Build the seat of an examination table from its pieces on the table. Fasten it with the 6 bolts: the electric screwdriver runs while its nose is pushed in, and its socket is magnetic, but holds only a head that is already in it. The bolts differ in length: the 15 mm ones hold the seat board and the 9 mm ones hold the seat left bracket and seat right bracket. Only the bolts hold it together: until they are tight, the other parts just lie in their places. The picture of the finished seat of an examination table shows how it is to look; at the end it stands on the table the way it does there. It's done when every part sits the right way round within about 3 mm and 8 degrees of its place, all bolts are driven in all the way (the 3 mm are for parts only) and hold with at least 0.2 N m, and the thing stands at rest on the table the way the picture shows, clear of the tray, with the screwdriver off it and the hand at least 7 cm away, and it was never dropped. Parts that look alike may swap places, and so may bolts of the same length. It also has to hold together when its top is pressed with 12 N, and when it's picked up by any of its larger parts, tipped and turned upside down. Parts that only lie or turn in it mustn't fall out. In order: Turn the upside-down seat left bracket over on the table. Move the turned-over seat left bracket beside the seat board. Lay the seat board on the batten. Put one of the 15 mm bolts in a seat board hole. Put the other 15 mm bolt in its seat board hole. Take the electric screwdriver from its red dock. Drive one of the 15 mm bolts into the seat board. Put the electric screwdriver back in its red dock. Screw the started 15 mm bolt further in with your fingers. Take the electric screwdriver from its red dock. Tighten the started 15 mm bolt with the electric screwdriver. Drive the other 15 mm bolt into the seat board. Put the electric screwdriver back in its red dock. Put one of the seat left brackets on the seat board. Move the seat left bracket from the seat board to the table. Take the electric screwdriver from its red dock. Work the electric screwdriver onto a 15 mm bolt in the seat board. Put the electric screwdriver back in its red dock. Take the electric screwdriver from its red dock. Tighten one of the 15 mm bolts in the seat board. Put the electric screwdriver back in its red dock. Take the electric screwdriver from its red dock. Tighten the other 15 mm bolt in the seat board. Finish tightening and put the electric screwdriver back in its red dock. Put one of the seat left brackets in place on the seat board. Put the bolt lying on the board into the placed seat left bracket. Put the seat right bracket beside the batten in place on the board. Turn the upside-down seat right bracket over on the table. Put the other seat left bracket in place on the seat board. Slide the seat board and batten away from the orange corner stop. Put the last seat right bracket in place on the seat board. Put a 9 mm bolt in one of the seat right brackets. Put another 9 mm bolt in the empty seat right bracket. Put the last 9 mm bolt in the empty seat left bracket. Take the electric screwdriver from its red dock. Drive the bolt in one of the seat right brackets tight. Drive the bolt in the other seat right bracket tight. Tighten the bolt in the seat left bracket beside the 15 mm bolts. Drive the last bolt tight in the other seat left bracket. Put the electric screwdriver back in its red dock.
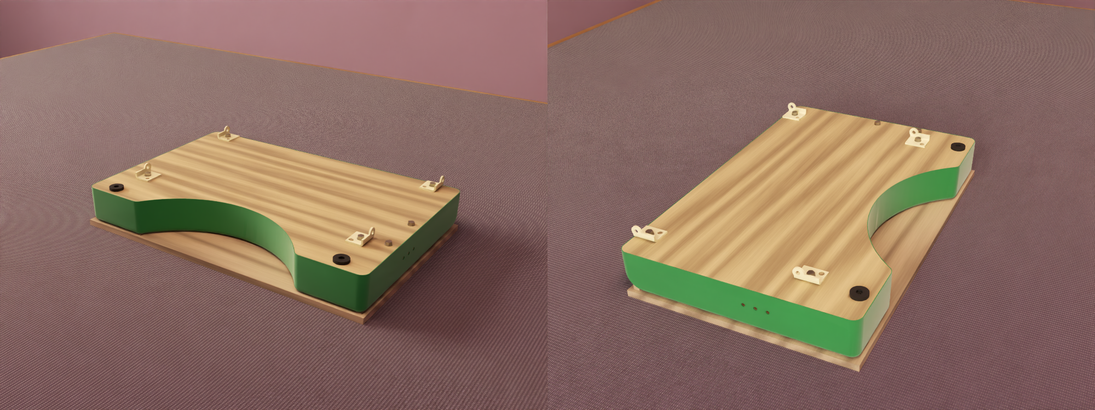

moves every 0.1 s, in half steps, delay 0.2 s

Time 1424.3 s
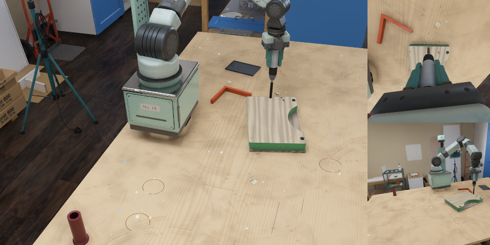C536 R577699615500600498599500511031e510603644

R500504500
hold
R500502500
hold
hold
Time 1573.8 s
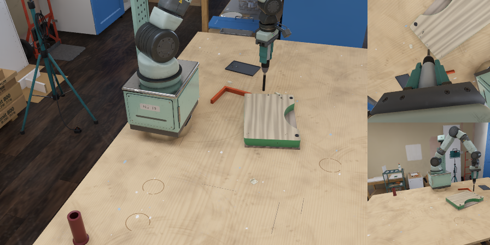C536 R571698624501600500439501421032e516580610

hold
hold
hold
hold
hold
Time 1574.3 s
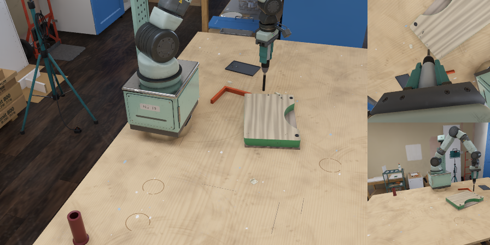C536 R571698624501600500439501421032e516580610

hold
hold
hold
hold
hold
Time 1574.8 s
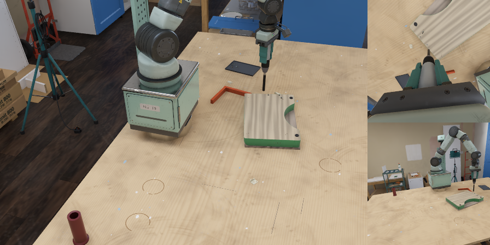C536 R571698624501600500439501421032e516580610

hold
hold
hold
hold
hold
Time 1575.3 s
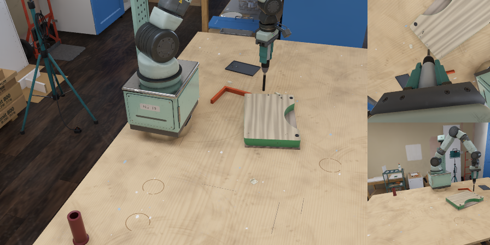C536 R571698624501600500439501421032e516580610

hold
hold
hold
hold
hold
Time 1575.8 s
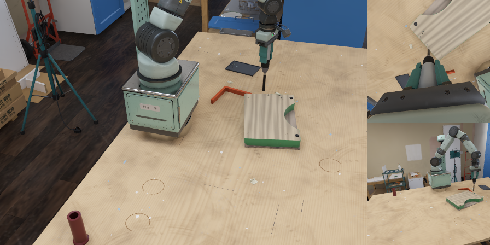C536 R571698624501600500439501421032e516580610

hold
hold
hold
hold
hold
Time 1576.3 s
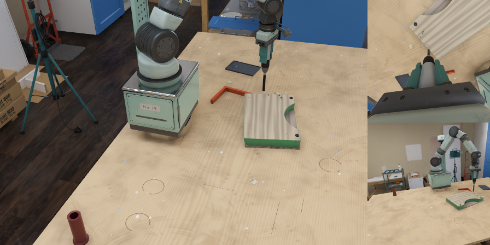C536 R571698624501600500439501421032e516580610

hold
hold
hold
hold
hold
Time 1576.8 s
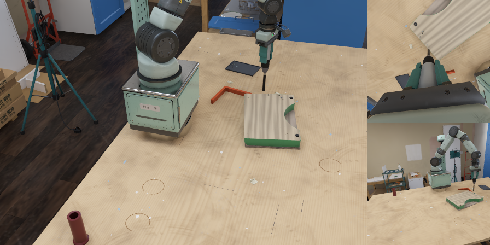C536 R571698624501600500439501421032e516580610

hold
hold
hold
hold
hold
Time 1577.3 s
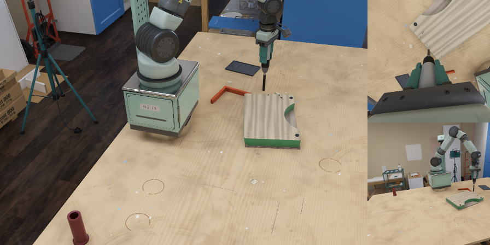C536 R571698624501600500439501421032e516580610

hold
hold
hold
hold
hold
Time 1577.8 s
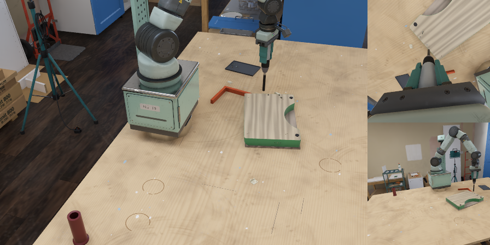C536 R571698624501600500439501421032e516580610

hold
hold
hold
hold
hold
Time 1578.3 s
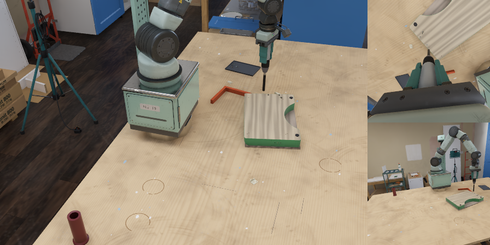C536 R571698624501600500439501421032e516580610

hold
hold
hold
hold
hold
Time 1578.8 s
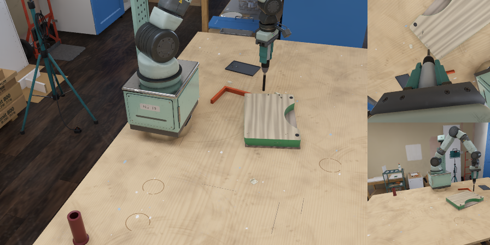C536 R571698624501600500439501421032e516580610

hold
hold
hold
hold
hold
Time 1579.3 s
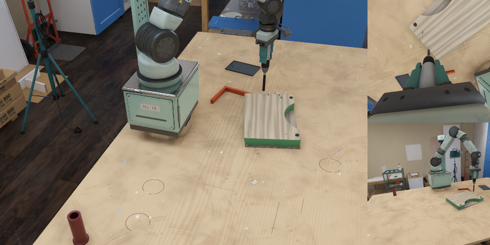C536 R571698624501600500439501421032e516580610

hold
hold
hold
hold
hold
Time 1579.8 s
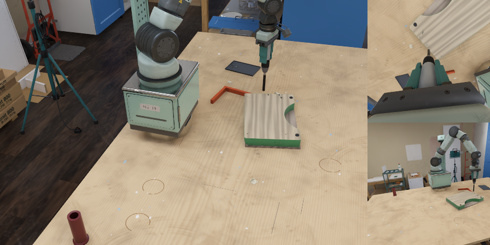C536 R571698624501600500439501421032e516580610

hold
hold
hold
hold
R500498500500504500500
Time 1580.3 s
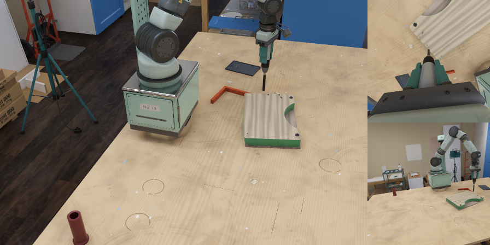C536 R571698624501600500439501421032e516580610

R500498500500538500500
R500498500500582500500
R500498500500606500500
R500500500500612500500e486510539
R500500500500616500500
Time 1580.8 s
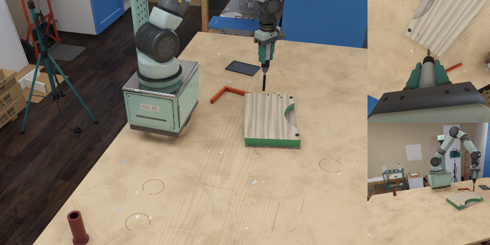C536 R571698624501600500409501457032e514581614

R501498502500618500500
R500498500500616500500e484514539
R500498500500614500500
R501498502500616500500
R500498500500616500500e487520541
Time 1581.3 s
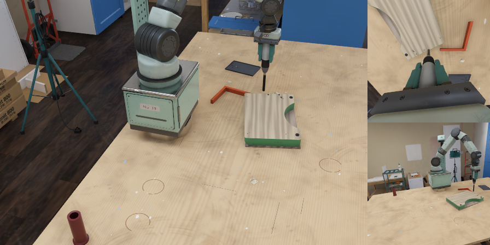C536 R571698624501600500417501556032e510584624

R500498500500616500500
R500498500500616500500
R500498500500614500500e487526541
R500498500500616500500
R500498500500618500500
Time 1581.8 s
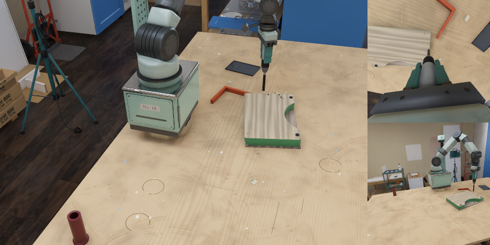C536 R571698624500600500505500600032e506589634

R502500499500618500500e488532538
R502500499500618500500
R499500498500616500500e488536538
R499498498500616500500
R500500500500612500500
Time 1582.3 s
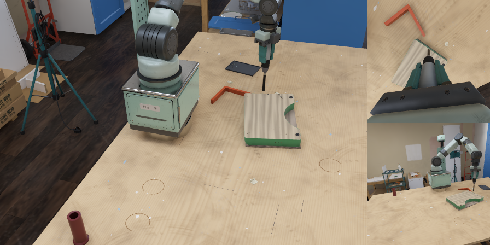C536 R571698624500600500589500545032e504598644

R500498500499578498500
R500498500499536498500
hold
hold
hold
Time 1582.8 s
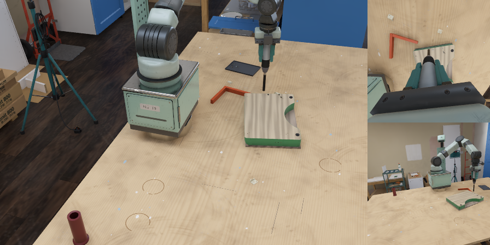C536 R571698624501600500600499491032e502602648

hold
hold
hold
R500498500500502500500
hold
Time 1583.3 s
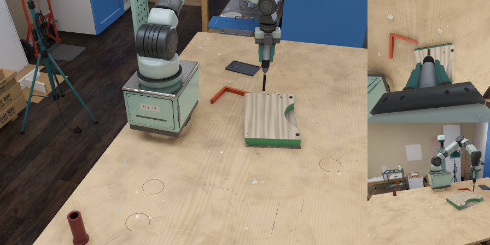C536 R571698624501600500600499491032e502602648

hold
hold
hold
hold
hold
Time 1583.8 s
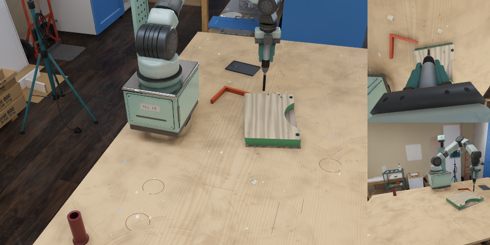C536 R571698624501600500600499490032e502602648

hold
hold
hold
hold
hold
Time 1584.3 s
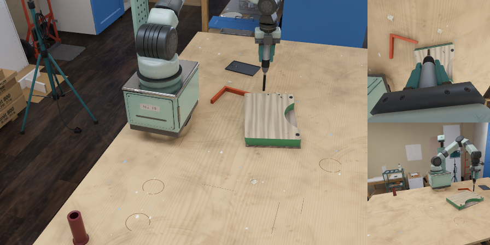C536 R571698624501600500600499490032e502602648

hold
hold
hold
hold
hold
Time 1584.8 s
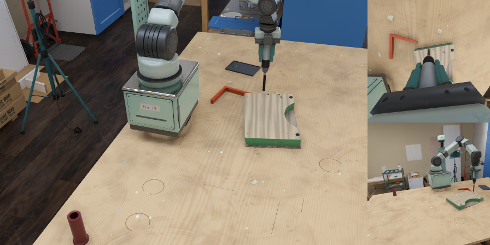C536 R571698624501600500600499490032e502602648

hold
hold
hold
hold
hold
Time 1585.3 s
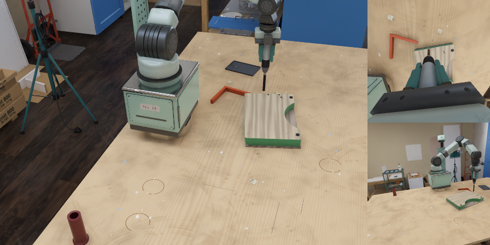C536 R571698624501600500600499490032e502602648

hold
hold
hold
R501498497
R507498489e508506499
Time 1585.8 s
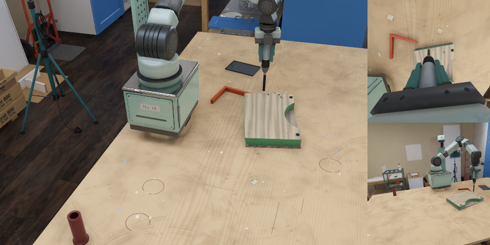C536 R571698624501600500600499490032e502602648

R512498479
R515498471
R517500471
R514500474
R510500480
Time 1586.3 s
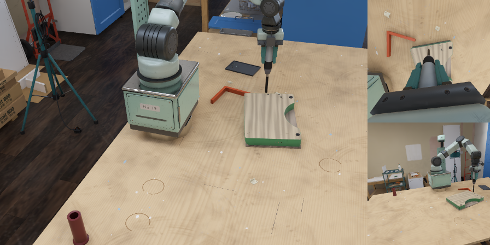C536 R574698619501600500600499490032e506603646

hold
R503498497
hold
hold
hold
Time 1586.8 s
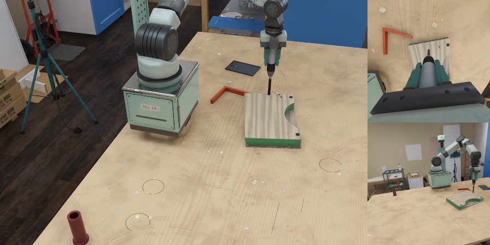C536 R575698616501600500600499490032e508603645

hold
hold
hold
R500498500501500502500
hold
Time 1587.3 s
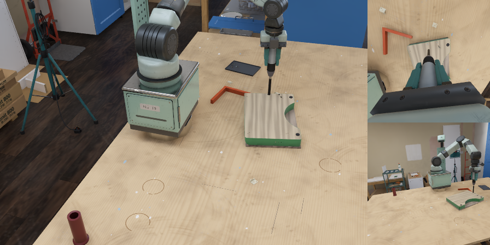C536 R575698616501600500600499490032e508603645

hold
hold
hold
hold
hold
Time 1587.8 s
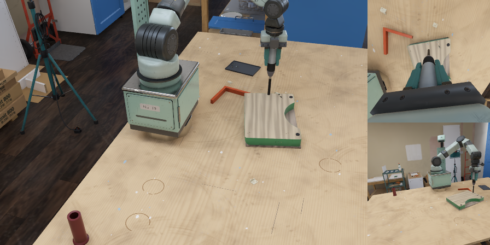C536 R575698616500600500600500490032e508603645

hold
hold
hold
hold
hold
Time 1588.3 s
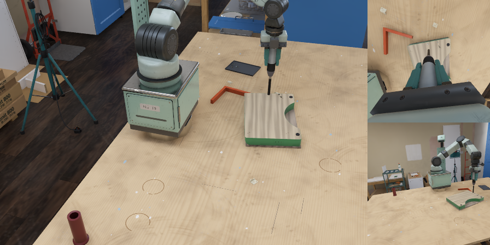C536 R575698616500600500600500490032e508603645

hold
hold
hold
hold
hold
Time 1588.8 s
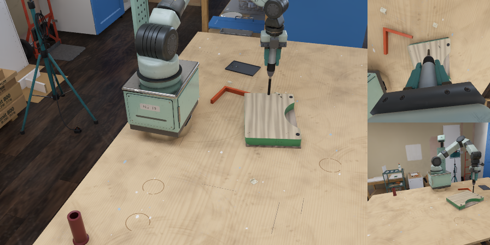C536 R575698616500600500600500490032e508603645

hold
R501500502
hold
hold
hold
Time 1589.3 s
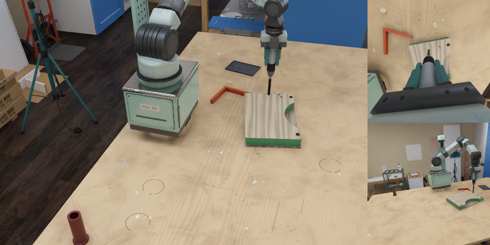C536 R575698617500600500600500490032e508603645

hold
hold
hold
hold
hold
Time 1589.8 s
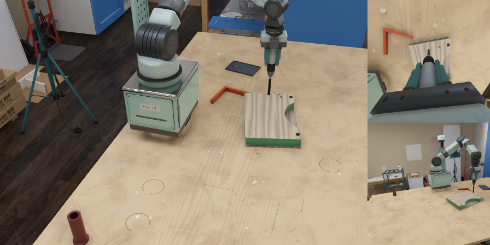C536 R575698617500600500600500490032e508603645

hold
hold
hold
hold
hold
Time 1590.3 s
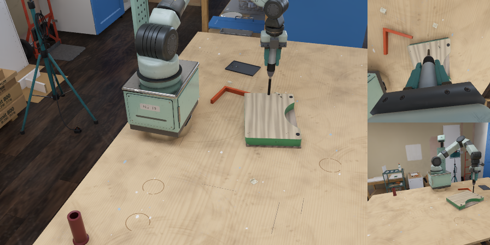C536 R575698617500600500600500490032e508603645

hold
hold
hold
hold
hold
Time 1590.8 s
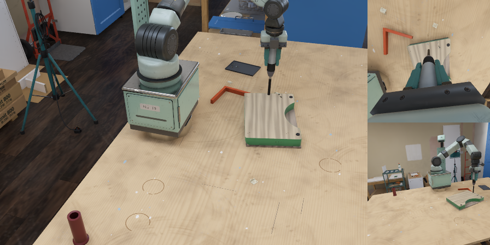C536 R575698616500600500600500490032e508603645

R499498504
R501496515
R500496519
hold
hold
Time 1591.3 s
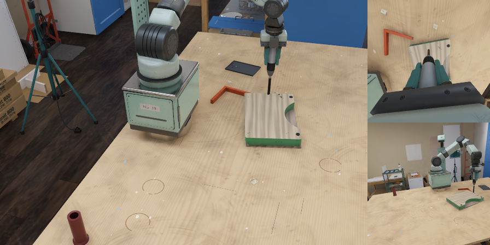C536 R575698619500600500600500490032e508603646

hold
hold
hold
hold
hold
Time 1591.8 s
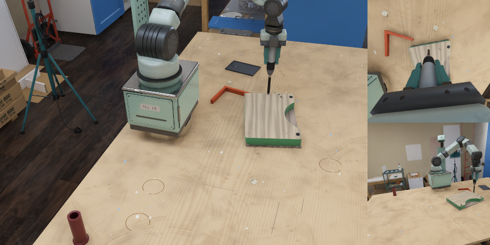C536 R575698619500600500600500490032e507603646

hold
hold
hold
hold
hold
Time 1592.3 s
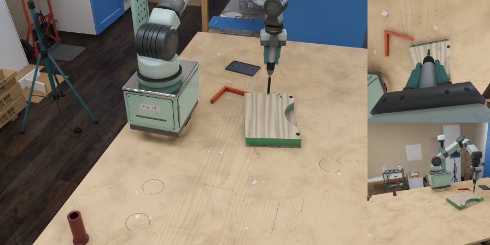C536 R575698619500600500600500490032e507603646

hold
hold
hold
hold
hold
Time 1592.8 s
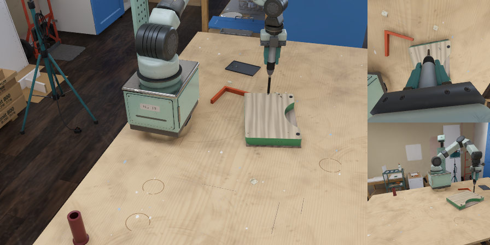C536 R575698619500600500600500490032e507603646

hold
hold
R499500503
R498500505
hold
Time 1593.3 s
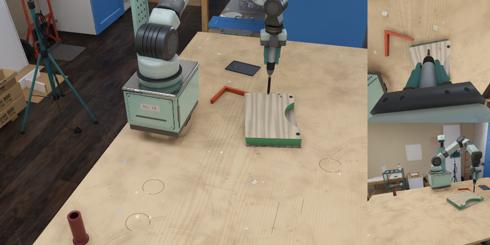C536 R575698619500600500600500490032e507603646

hold
hold
hold
hold
hold
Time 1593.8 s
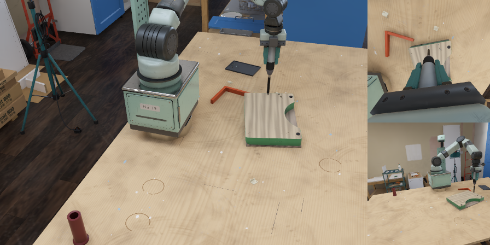C536 R575698620500600500600500490032e507603646

hold
hold
hold
hold
hold
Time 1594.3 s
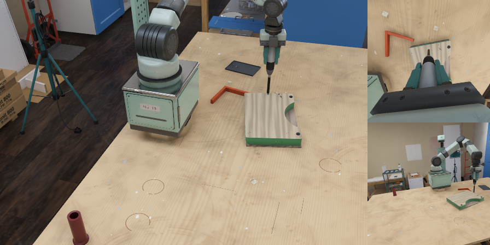C536 R575698620500600500600500490032e507603646

hold
hold
hold
hold
hold
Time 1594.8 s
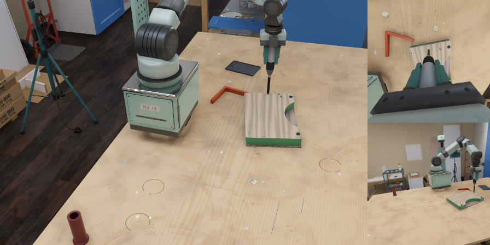C536 R575698620500600500600500490032e507603646

hold
hold
hold
R503498501
hold
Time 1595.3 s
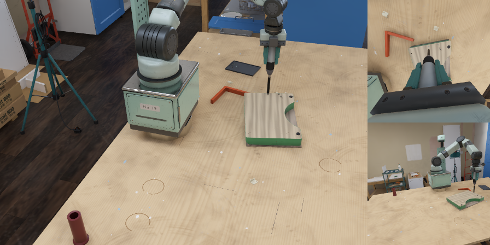C536 R575698620500600500600500490032e507603646

hold
hold
hold
hold
hold
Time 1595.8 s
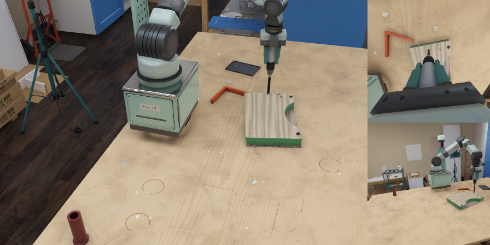C536 R575698620500600500600500490032e507603646

hold
hold
hold
hold
hold
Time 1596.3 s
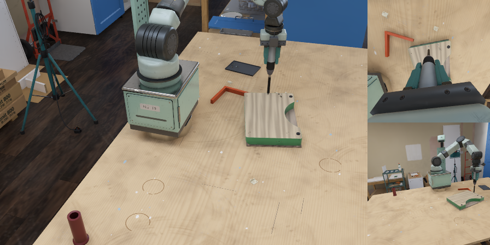C536 R575698620500600500600500490032e507603646

hold
hold
hold
hold
hold
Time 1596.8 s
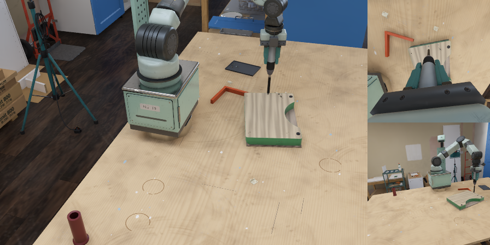C536 R575698620500600500600500490032e507603646

hold
hold
hold
R499500504
R501504508
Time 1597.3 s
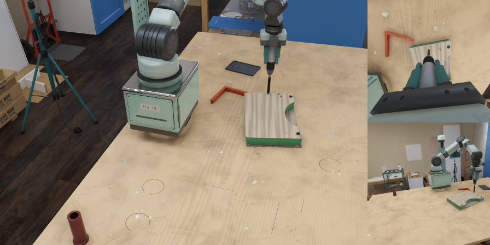C536 R575698620500600500600500490032e507603646

R500504513
R500502511
R500502511
R501504510
R501504508
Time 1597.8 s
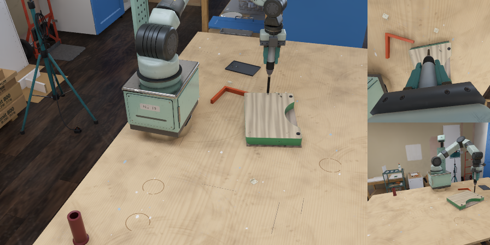C536 R575699622500600500600500490032e507604647

R499502504
R501502502
R500502500
R500502500
R500502500
